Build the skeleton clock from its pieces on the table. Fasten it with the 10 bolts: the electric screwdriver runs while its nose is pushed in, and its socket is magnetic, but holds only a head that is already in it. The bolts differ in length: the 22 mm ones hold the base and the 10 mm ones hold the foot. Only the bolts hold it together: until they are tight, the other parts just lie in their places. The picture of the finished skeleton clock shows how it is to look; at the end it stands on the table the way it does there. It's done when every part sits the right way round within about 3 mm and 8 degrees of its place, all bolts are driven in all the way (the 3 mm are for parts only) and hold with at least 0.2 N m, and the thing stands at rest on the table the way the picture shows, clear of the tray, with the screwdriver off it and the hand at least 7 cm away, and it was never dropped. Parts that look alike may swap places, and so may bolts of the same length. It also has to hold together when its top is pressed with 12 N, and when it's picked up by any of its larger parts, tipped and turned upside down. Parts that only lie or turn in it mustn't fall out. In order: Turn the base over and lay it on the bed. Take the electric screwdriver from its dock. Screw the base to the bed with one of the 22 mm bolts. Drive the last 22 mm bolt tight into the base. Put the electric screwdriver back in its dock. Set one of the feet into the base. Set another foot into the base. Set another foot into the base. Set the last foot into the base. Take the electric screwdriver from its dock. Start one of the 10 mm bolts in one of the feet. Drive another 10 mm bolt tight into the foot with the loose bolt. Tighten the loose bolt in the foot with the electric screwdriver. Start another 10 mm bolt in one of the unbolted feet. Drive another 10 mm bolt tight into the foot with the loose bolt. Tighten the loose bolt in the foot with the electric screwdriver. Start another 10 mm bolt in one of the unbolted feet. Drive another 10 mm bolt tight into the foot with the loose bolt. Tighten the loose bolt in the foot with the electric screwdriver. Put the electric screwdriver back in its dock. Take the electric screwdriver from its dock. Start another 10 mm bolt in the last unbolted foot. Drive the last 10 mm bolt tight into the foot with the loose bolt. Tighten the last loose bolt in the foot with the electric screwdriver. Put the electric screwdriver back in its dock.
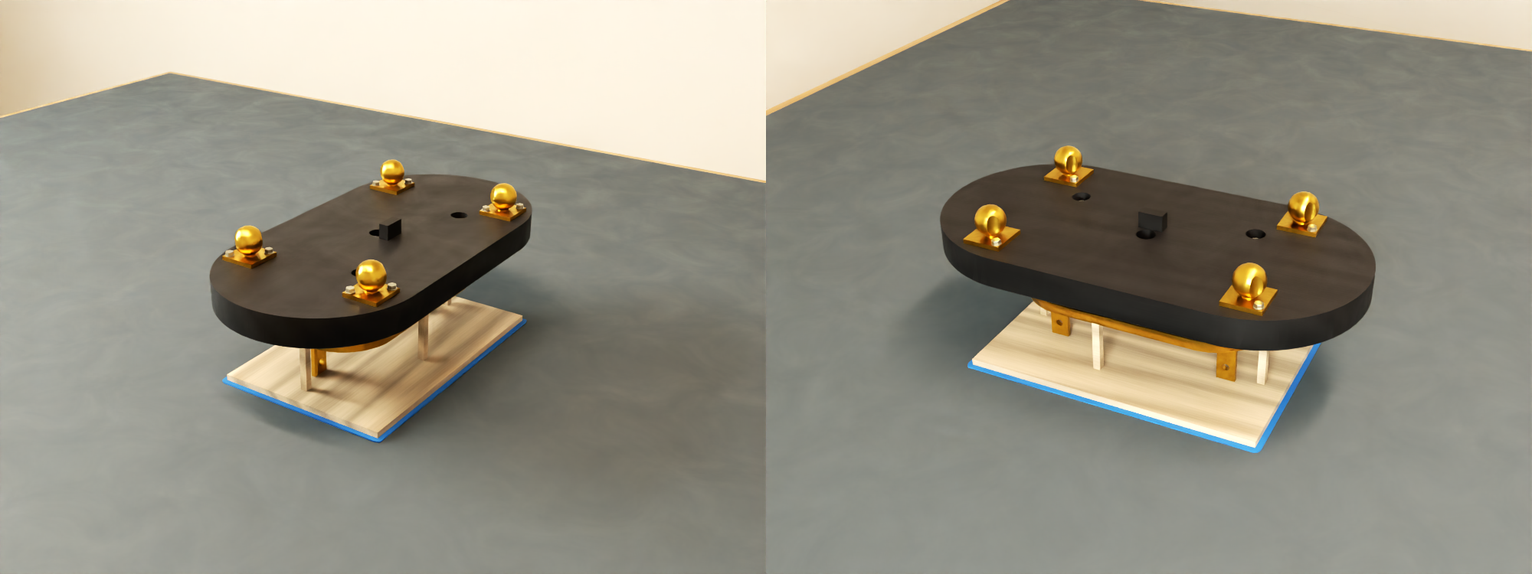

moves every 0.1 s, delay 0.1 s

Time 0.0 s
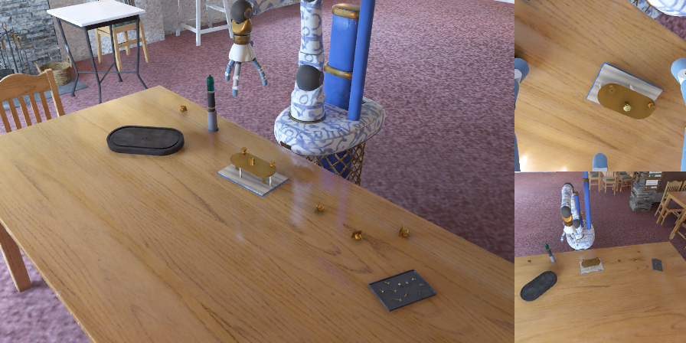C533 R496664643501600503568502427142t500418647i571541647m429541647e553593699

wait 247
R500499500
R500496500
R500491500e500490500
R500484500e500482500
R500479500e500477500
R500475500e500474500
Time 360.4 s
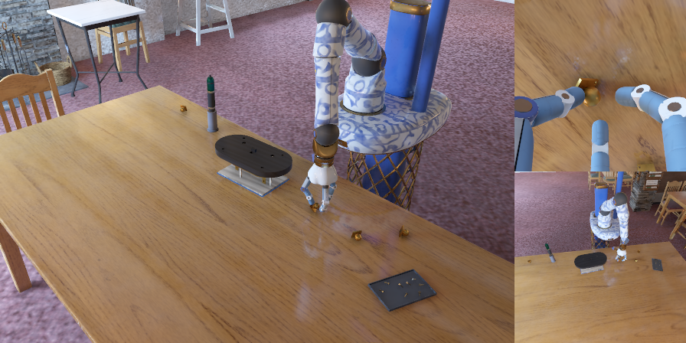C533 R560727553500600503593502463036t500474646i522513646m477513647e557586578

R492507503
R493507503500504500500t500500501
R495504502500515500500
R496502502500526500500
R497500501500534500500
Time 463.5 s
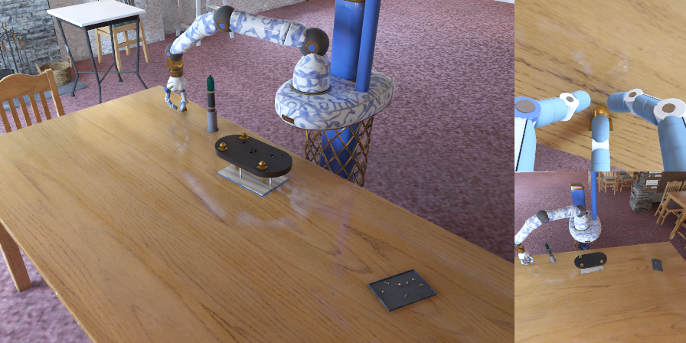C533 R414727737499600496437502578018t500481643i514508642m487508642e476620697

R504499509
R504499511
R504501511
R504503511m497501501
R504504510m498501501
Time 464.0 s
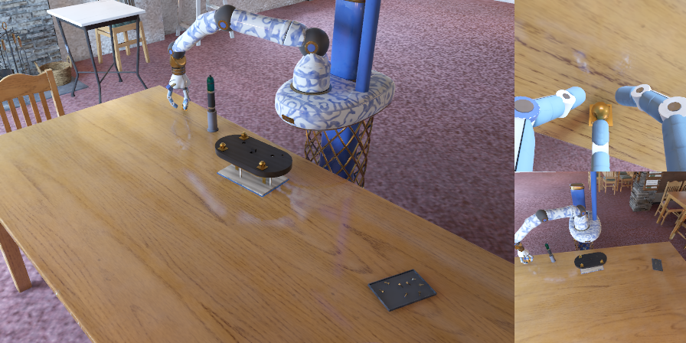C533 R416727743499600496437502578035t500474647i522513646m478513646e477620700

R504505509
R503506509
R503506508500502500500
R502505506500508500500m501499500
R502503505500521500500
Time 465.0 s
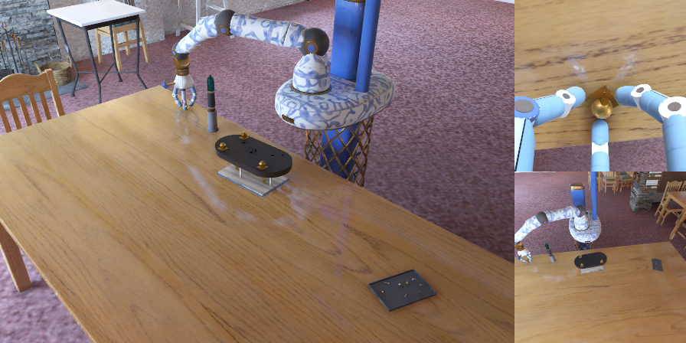C533 R422730751497600498497502600036t500474647i523513646m477513647e477625702

R500500500500509500500
hold
R500499500
R500499500500500500500
hold
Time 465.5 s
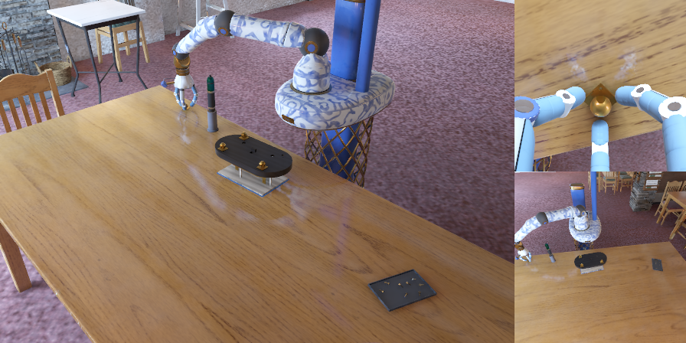C533 R423730752497600498510502599036t500474647i523513646m477513647e477625701

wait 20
Rt500502500i499500500m502499500
Rt500505500i496498500m505497500
Rt500505500m505497500
Rt500505500i496498500m505497500
Rt500505500i496498500m506497499
Rt500505500i496498500m505497499
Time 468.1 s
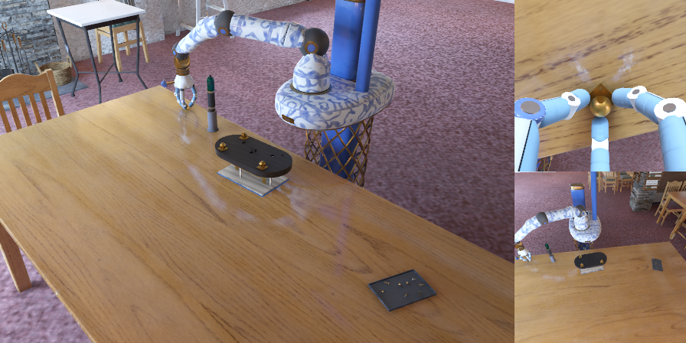C533 R423730752497600498510502599025t500480647i519511646m482510647e477626702

Rt500505500i496498500m505497500
Rt500505500i496498500m504498500
Rt500500499i501500500m504498500
Rt500503498i497498498m503498498
Rt500506497i492495496m507496496
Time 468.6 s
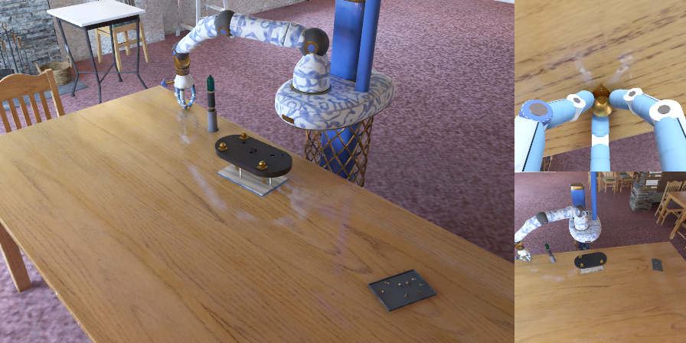C533 R423730752497600498510502599018t500484647i517510647m487507647e477625701

Rt500510496i488493494m510494494
Rt500510496
hold
Ri490492494
hold
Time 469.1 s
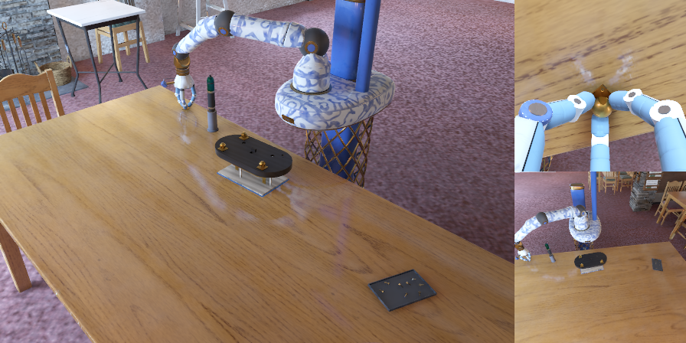C533 R423730752497600498510502599015t500485646i515510646m488507646e477626702

hold
Ri490492495m510495494
hold
hold
hold
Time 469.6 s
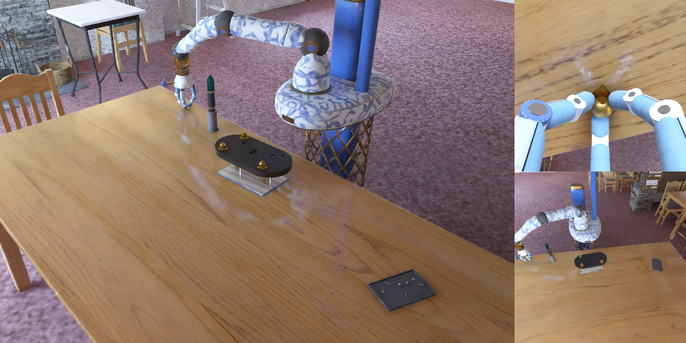C533 R423730752497600498510502599015t500485647i515509646m488507646e477626702

Rm509495495
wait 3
R500499500
R500497499
R500494497i490491494
R501491489500498500500
R502488480500496500500
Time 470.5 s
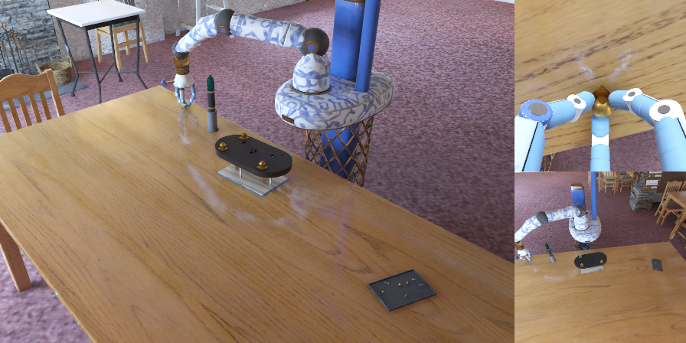C533 R423729750497600498510502599015t500485647i515509646m488507646e477624701

R504488469500495500500
R505489461500494500500
R506489456500493500500
R507489453500492500500
R508490452500492499500
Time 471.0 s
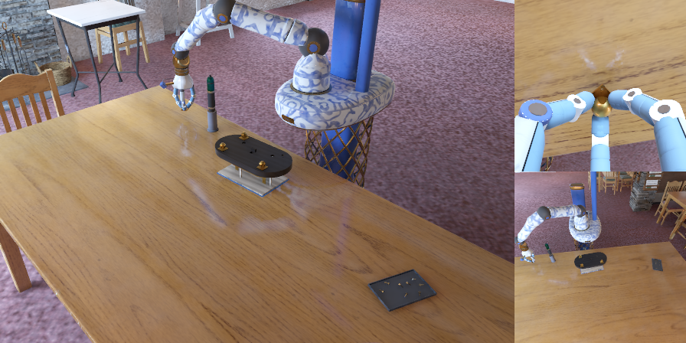C533 R424723730496600498498502600015t500485647i515509646m488507646e477610688

R508490452500491499500
R508490453500491499500
R510490454500492499500
R511490454500492500500
R512490455500492500500
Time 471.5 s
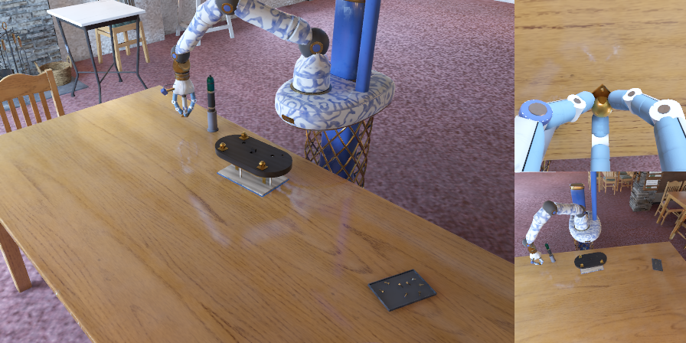C533 R428717704497600498482501598015t500485647i515509646m488507646e481598672

R513491457500492499500
R514491457500492499500
R515490457500492499500m508495496
R517489457500491499500
R520490458500491499500
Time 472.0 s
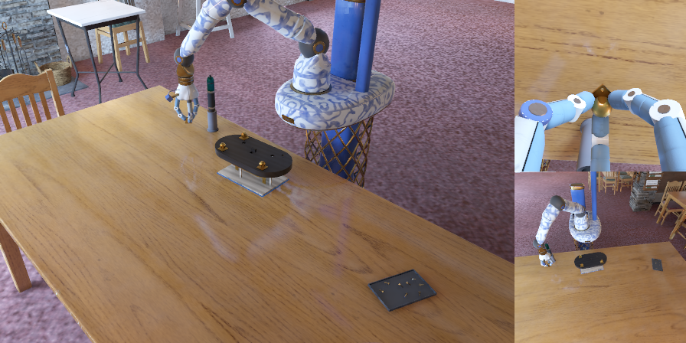C533 R435712679497600499466500594015t500485647i515509646m488507646e489589658

R522490460500491500500
R524490461500491500500
R526490461500491499500
R527491461500492499500
R529491463500492499500
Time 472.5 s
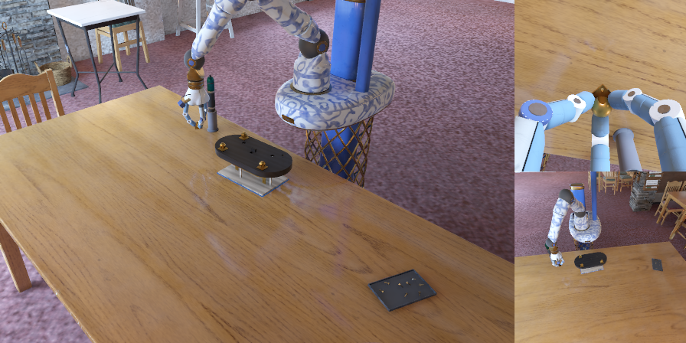C533 R447706656497600498450500587015t500485647i515509646m488507646e500580647

R531489466500491499500
R532489469500491500500
R534490470500491500500
R537492471500491499500
R538494473500492499500
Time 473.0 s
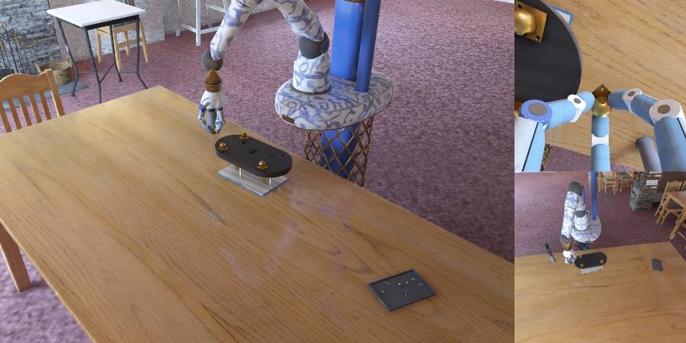C533 R464701637497600498436500577015t500485647i515509646m488507646e514572640

R539494474500492499500
R540494475500491499500
R541495476500491499500
R541496476500492499500
R541497476500492500500
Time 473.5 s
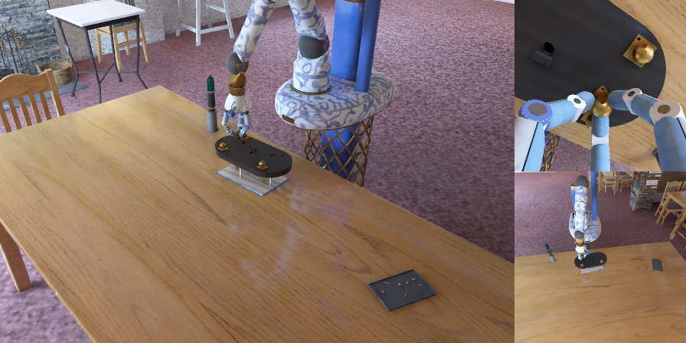C533 R486698622498600498425500566015t500485647i515509646m488507646e529566636

R541499478500492500500
R541500480500492499500
R542501481500492499500m507495496
R540502481500493499500t501510495
R537504482500493499500t501510495
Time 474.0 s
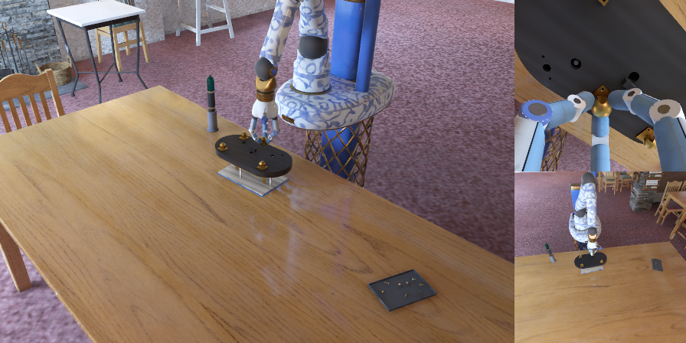C533 R508698609499600498415500553015t500485647i515509646m488506646e542564634

R531506485500494499500
R523507490500496500500t501509496
R514507494500498500500t501509496
R506506497t501509496
R501504499
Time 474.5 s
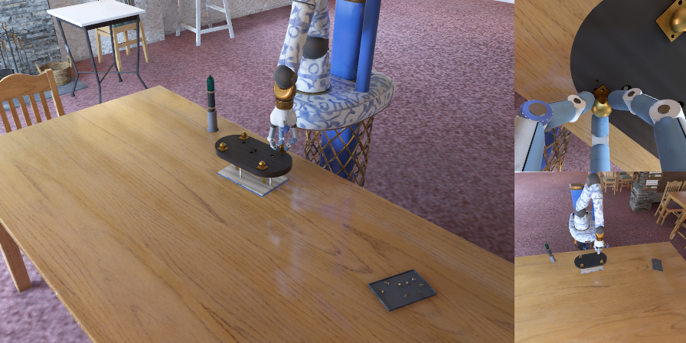C533 R521702602499600499411500547015t500485647i515509646m488506646e549566629

hold
Rt501509495
Rt501509495
hold
R500500501500499500500t501509496
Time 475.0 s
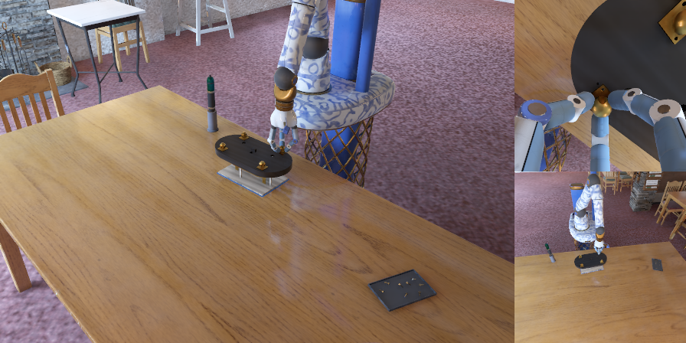C533 R521703602499600499411500546015t500485646i515509646m488506646e549567628

Rt501509496
Rt501509496
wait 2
Rt501510495
Rt501510495
hold
Rt501509496
Rt501509496
Rt501509496
Rt501510496
Rt501510495
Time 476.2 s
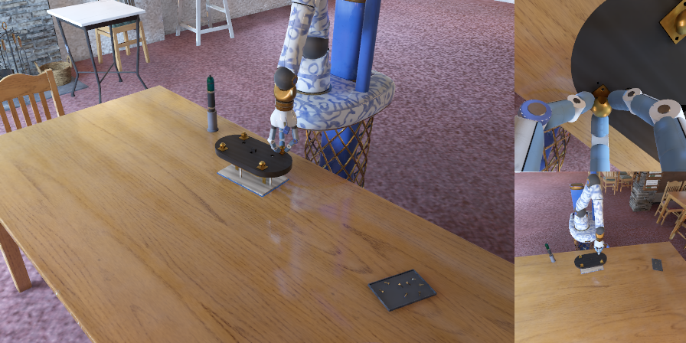C533 R521703602499600499411500546015t500485646i515509646m488506646e549567628

Rt501510495
Rt501509496m506495497
Rt501509496
Rt501509496i489491494
Rt501509496
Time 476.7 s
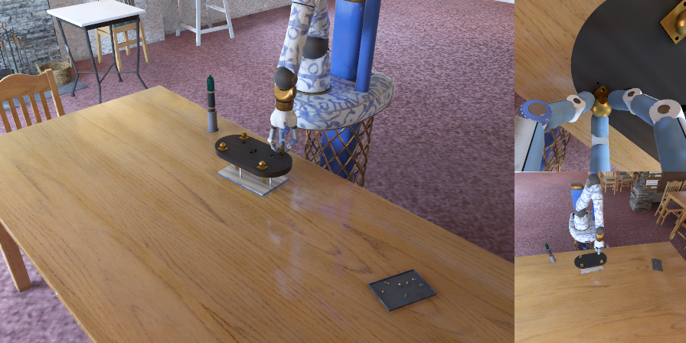C533 R521703602499600499411500546015t500485646i515509646m488506646e549567628

Rt501509496m507496496
Rt501510495i490492494
Rt501510495
Rt501510495
Rt501509496i491492495
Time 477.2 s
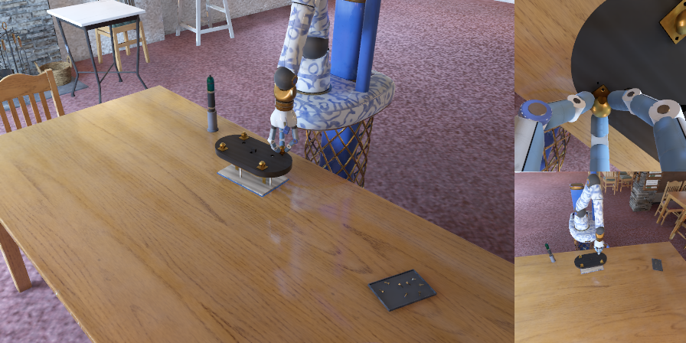C533 R521703602499600499411500546015t500485646i515509646m488506646e549567628

Rt501509496
Rt501509496
Rt501510495i490491494
R500500500500500499500t501510495
R500501500501499498500t501509495
R500502500501498497500t501509496
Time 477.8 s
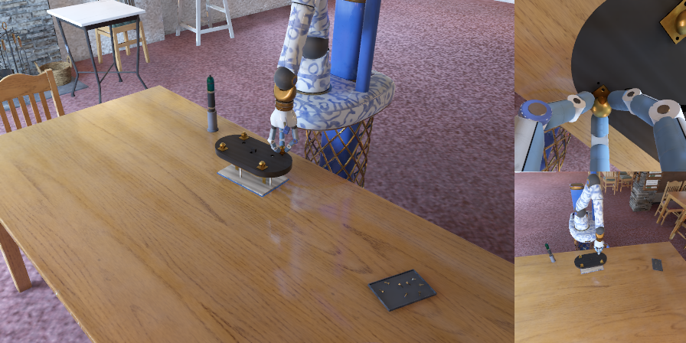C533 R521703602500600499411500546015t500485646i515509646m488506646e548567628

R501504499501497496500t501509496
R501504499501497496500t501510496
R501503499501498497500t501510495
R500503500t501510495
R499503500t501510496
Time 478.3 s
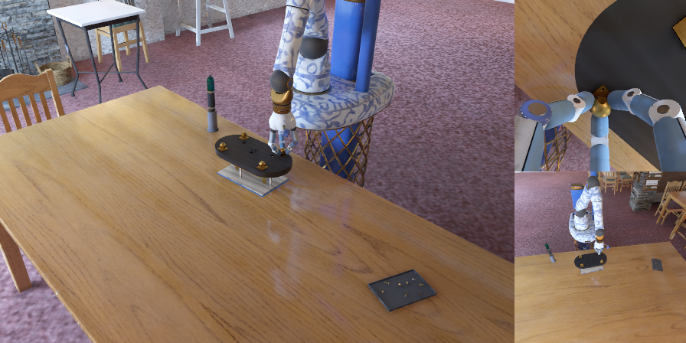C533 R522705602506600501409505542015t500485647i515508646m488506646e544568626

R500502500t501509496i491492495
R500501500t501509496
R500501500t501510496i490491494
Rt501510496
Rt501510495
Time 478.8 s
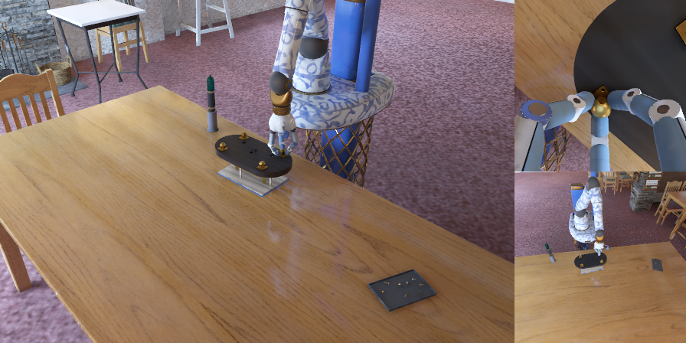C533 R522706602506600501409505542015t500485647i515508646m488506646e544569626

Rt501510495m507496497
Rt501510495
Rt501509496i491492495
Rt501509495
Rt501509495
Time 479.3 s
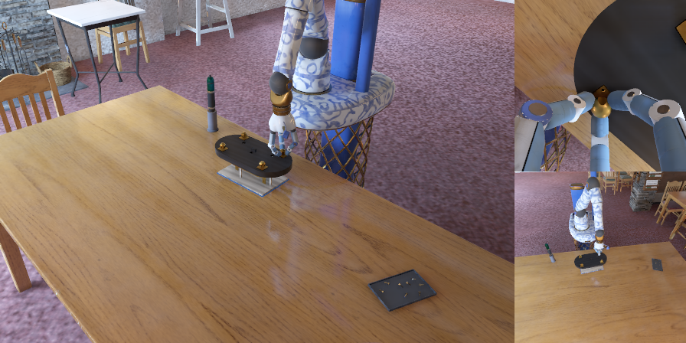C533 R522706602506600501409505542015t500485647i515509646m488506646e544569626

Rt501509495i490491494
Rt501509496
Rt501509496
Rt501509496
hold
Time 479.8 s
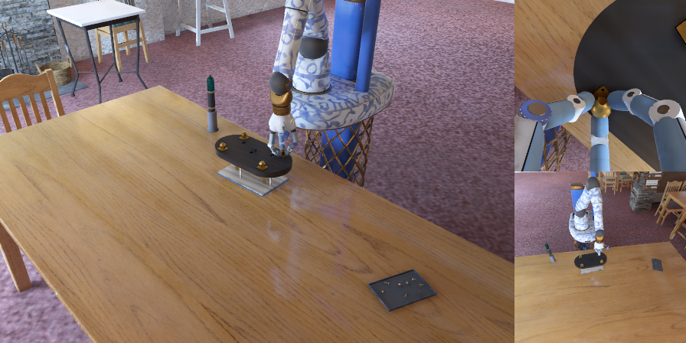C533 R522706602506600501409505542015t500485646i515509646m488506646e544569626

hold
Ri491491494
hold
Rt501510496
Rt501510496i491491495
R500500500t501510496
Rt501510496m508496496
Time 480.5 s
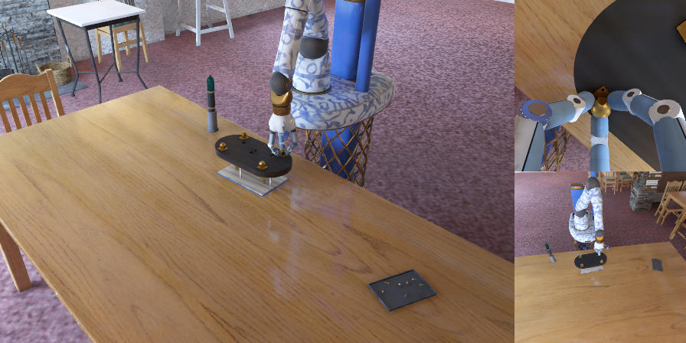C533 R522706602506600501409505542015t500485647i514509646m488506646e544569626

Rt501509495
Rt501509495
Rt501509495
Rt501509496
Rt501509496
Rt501509496
Rt501510496
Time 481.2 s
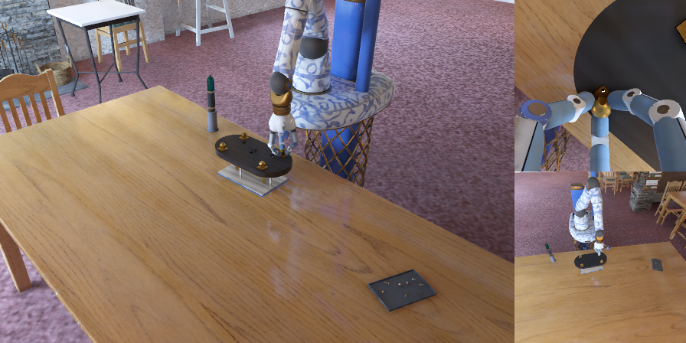C533 R522706602506600501409505542015t500485646i515509646m488506646e544569626

Rt501510496
Rt501509496
Rt501509496
Rt501507497i493493496m505497497
Rt500502499i498498499m502499499
Rt500499500i501500500m499500500
Rt500499500i501501500m499501500
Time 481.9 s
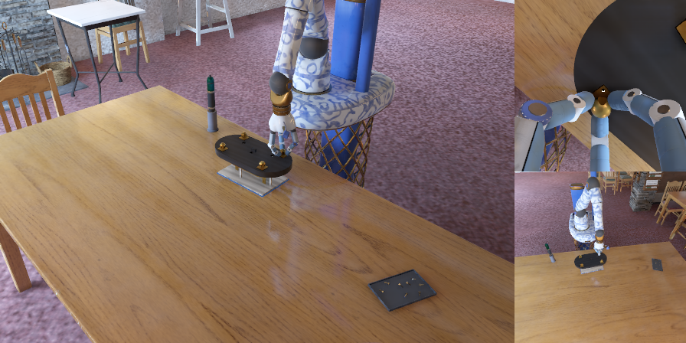C533 R522706602506600501409505542016t500484647i515509646m487507646e544569626

Rt500498500i502501500m498501500
Rt500498500i502501500m498501500
Rt500493500i506503500m494504500
Rt500493500m493505500
Ri504502500
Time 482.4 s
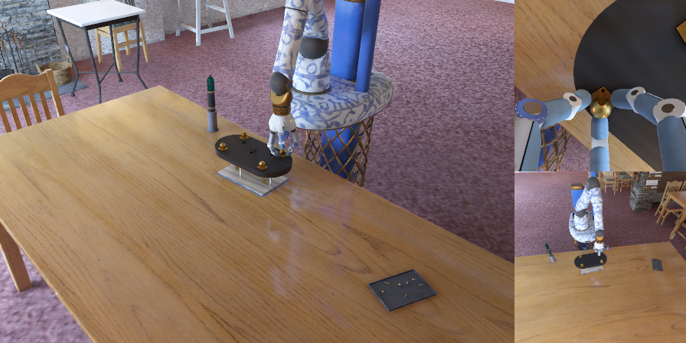C533 R522706602506600501409505542026t500479647i519511646m483509646e544569626

hold
hold
hold
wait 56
R499496501
R497492502500501500500t500499500i501500500m499500500
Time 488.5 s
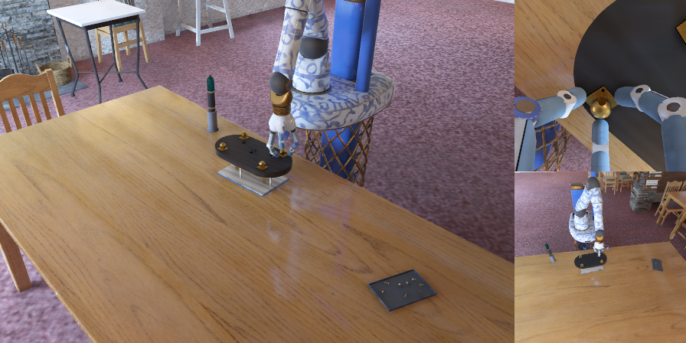C533 R522706602506600501409505542034t500475647i522513646m478512646e544569626

R492487505500502500500
R484482508501503500500t500497500i502501500m498501500
R475480511501506500500
R467480514500508501500i502501500m498501500
R463483517500508501500t500498500i502502500m498502500
